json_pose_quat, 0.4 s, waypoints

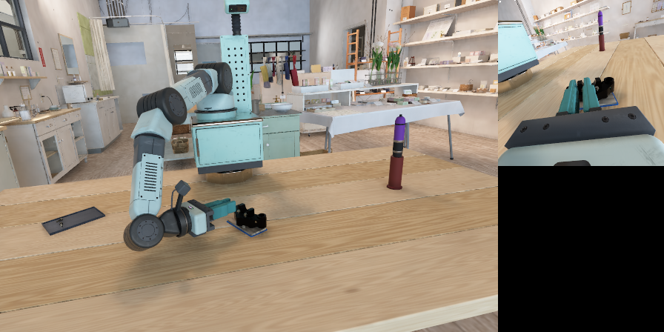R 436 -58 68, -46 89 -4, 89 46 0, 13. Camera 1149 -133 392, -94 18 -29, 20 98 -6
{"arm": {"position": [0.436, -0.058, 0.068], "rotation": [0.591, -0.378, -0.615, -0.360], "gripper": 0.013}}

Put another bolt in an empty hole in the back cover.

{"arm": {"position": [0.383, -0.188, 0.086], "rotation": [0.474, -0.417, -0.726, -0.272]}}
